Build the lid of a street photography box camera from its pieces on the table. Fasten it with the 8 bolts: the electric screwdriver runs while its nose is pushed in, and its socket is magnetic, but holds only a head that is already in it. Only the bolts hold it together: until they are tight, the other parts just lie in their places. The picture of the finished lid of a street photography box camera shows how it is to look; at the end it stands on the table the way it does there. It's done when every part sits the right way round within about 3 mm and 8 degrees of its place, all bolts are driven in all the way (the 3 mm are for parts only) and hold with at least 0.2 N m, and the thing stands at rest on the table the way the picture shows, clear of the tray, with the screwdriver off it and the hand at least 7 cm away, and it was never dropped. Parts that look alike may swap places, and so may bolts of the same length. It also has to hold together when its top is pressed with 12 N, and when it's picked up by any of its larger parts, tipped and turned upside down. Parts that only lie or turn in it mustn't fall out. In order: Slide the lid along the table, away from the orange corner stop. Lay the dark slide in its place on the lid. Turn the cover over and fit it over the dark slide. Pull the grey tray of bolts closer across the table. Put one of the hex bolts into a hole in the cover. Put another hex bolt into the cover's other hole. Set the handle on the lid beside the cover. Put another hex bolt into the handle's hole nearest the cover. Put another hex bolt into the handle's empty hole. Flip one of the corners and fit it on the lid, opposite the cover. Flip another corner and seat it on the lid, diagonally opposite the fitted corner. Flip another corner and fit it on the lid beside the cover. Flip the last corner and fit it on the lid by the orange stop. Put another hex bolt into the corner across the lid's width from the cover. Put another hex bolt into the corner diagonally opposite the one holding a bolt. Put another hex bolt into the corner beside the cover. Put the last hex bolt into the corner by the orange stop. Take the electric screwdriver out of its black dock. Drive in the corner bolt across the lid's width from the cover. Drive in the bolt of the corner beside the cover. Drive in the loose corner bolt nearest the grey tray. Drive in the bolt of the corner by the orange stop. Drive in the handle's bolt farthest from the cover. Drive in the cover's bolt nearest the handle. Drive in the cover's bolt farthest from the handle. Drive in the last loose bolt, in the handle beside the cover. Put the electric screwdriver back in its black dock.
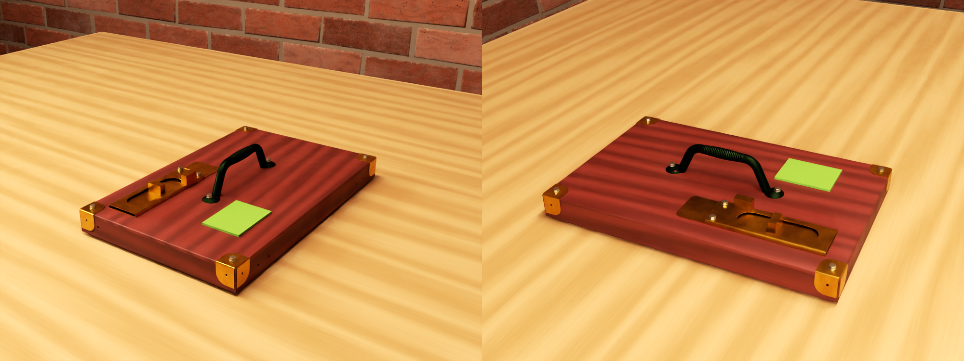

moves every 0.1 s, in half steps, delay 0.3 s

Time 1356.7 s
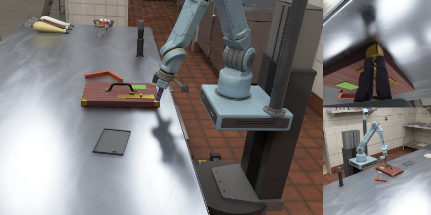C525 R507635557477597506477500403006e554512564

hold
hold
hold
hold
hold
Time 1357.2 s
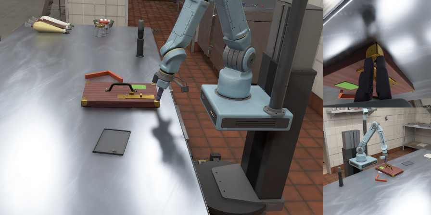C525 R507635557477597506477500403006e554512564

hold
hold
hold
hold
hold
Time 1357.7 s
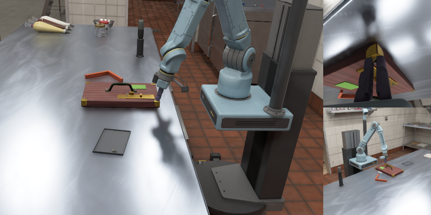C525 R507635557477597506477500403006e554512564

hold
hold
hold
hold
hold
hold
